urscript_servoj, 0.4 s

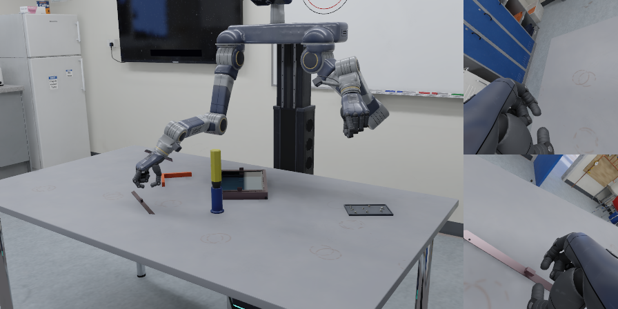R joints -3 29 -7 61 -24 -59 46, 625 -204 51, 5 -3 -100, 87 -48 6, 11, tips 17 28 107, 18 65 108, 6 43 73, -10 41 65, -21 39 59. L joints -94 -52 122 107 35 -93 26, 420 491 281, 0 0 -100, -82 -58 0, 8, tips 17 -30 107, 18 -64 107, 6 -44 74, -10 -40 66, -22 -39 59. Torso joints 640. Base. Camera 1801 1063 602, -78 -58 -24, -59 81 -2
servoj([-0.0466, 0.5109, -0.1286, 1.0720, -0.4190, -1.0375, 0.7970]) # right
rq_move(226) # right
set_thumb([0.017, 0.028, 0.107]) # right
set_index([0.018, 0.065, 0.108]) # right
set_middle([0.006, 0.043, 0.073]) # right
set_ring([-0.010, 0.041, 0.065]) # right
set_little([-0.021, 0.039, 0.059]) # right
servoj([-1.6332, -0.9009, 2.1371, 1.8611, 0.6172, -1.6151, 0.4501]) # left
rq_move(232) # left
set_thumb([0.017, -0.030, 0.107]) # left
set_index([0.018, -0.064, 0.107]) # left
set_middle([0.006, -0.044, 0.074]) # left
set_ring([-0.010, -0.040, 0.066]) # left
set_little([-0.022, -0.039, 0.059]) # left
set_torso([0.640])
set_base([0.000, 0.000, 0.0000])

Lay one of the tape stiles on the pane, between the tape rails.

servoj([-0.0428, 0.5260, -0.1274, 1.0281, -0.4220, -1.0084, 0.8047]) # right
set_thumb([0.017, 0.028, 0.106]) # right
set_index([0.018, 0.066, 0.108]) # right
set_middle([0.006, 0.043, 0.074]) # right
set_ring([-0.010, 0.041, 0.066]) # right
servoj([-1.6340, -0.9011, 2.1370, 1.8605, 0.6171, -1.6151, 0.4504]) # left
rq_move(233) # left
set_thumb([0.017, -0.031, 0.106]) # left
set_ring([-0.010, -0.040, 0.065]) # left
